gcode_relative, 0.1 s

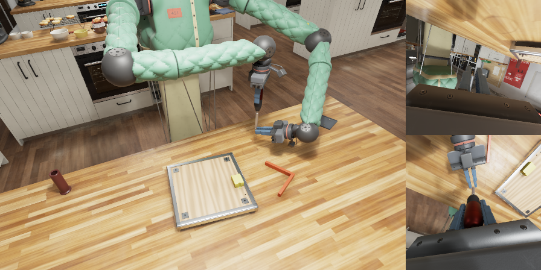R 631 149 276, 0 -1 -100, 67 -74 0, 32. L 642 157 108, -74 -62 -26, 64 -77 0, 12. Base. Camera 1390 -357 821, -74 24 -63, 36 93 -7

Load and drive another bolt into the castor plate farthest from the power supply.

T1 G91 G1 X1.5 Y-8.8 Z4.2 A0.1 B-0.4 C-0.5 S0.3
T2 G91 G1 X6.2 Y13.2 Z1.5
